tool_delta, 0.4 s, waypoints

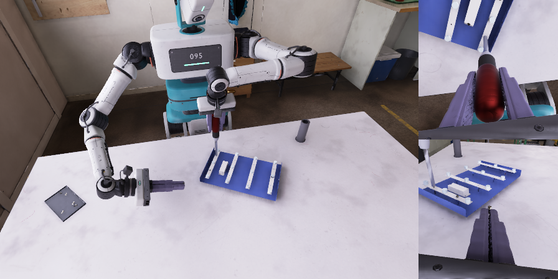R -134 724 535, 92 30 24, 21 11 -97, 2. L 2 607 731, -4 96 26, -98 1 -18, 35. Base. Camera 801, -2 68 74, 100 4 0

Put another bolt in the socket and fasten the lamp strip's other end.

R521506552502519487499 L501500502500500500490
